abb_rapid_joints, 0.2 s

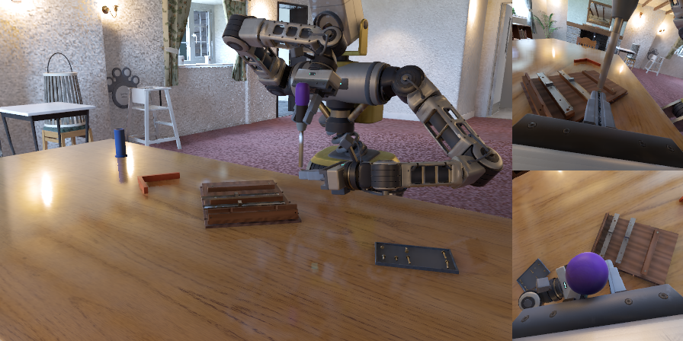R joints 119 -3 -94 96 90 -92 109, 400 80 999, 50 -10 -86, -19 -98 0, 29. L joints 24 49 -35 102 130 -59 100, 401 93 858, 0 -99 -16, -100 0 0, 2. Torso joints 311. Base. Camera 1312 636 1151, -77 -59 -26, -61 79 0
T_ROB_R: MoveAbsJ [119.4,-3.1,-93.8,96.1,89.6,-92.0,109.0], vmax, fine, tool0;
T_ROB_R: g_MoveTo 29.0;
T_ROB_L: MoveAbsJ [23.8,48.6,-34.9,102.3,129.9,-59.4,100.1], vmax, fine, tool0;
T_ROB_L: g_MoveTo 1.8;
Set_torso [310.9];
Set_base [0.0,0.0,0.0];

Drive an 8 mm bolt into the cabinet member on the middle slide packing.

T_ROB_R: MoveAbsJ [119.5,-3.1,-93.7,96.1,89.6,-92.1,109.0], vmax, fine, tool0;
T_ROB_R: g_MoveTo 0.0;
T_ROB_L: MoveAbsJ [23.9,48.7,-34.9,102.6,129.9,-59.3,100.5], vmax, fine, tool0;
T_ROB_L: g_MoveTo 0.0;
